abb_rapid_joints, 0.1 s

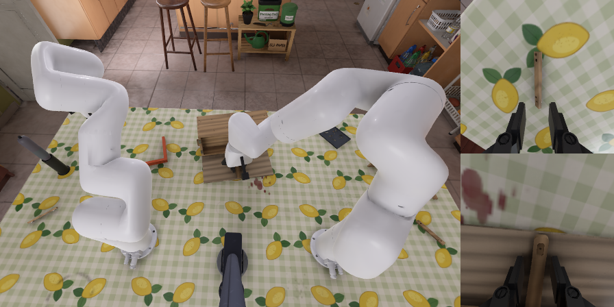R joints 50 14 -2 136 1 30 -149, 355 -10 35, 0 0 -100, -27 96 0, 34. L joints 5 47 -50 94 41 59 -96, 553 660 72, 0 0 -100, -62 -79 0, 30. Camera -89 3 796, 55 2 -83, 4 -100 0
T_ROB_R: MoveAbsJ [49.9,13.7,-2.5,136.3,1.1,30.0,-149.0], vmax, fine, tool0;
T_ROB_R: g_MoveTo 34.3;
T_ROB_L: MoveAbsJ [5.4,46.6,-50.1,94.3,40.7,59.1,-96.0], vmax, fine, tool0;
T_ROB_L: g_MoveTo 30.0;

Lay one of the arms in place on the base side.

T_ROB_L: MoveAbsJ [5.3,46.8,-49.9,94.5,40.9,58.7,-96.2], vmax, fine, tool0;
T_ROB_L: g_MoveTo 26.0;
